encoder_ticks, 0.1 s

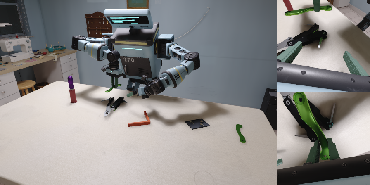R joints 129 18 -103 106 -84 78 -77, 440 -29 124, 1 -1 -100, -27 -96 1, 21. L joints 113 47 -107 87 -28 63 -115, 484 144 93, -32 -80 -51, -85 48 -22, 110. Torso joints 377. Base. Camera 1523 535 601, -86 -30 -40, -33 94 0
3515,2251,872,3260,1087,2937,1171,21,3335,2581,833,3035,1733,2765,742,110,377,0,0,2048

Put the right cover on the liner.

3507,2159,883,3155,1097,2942,1092,0,3341,2583,834,3040,1732,2765,745,110,373,0,0,2048
